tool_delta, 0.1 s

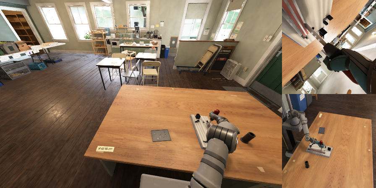R 622 592 533, 72 17 67, -69 15 71, 0, tips 31 55 85, 16 29 61, 4 28 60. Base. Camera 734, 0 59 80, 100 0 0

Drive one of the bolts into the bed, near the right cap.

R506501501500500500500t498505497i501507480m500510485 B500500500
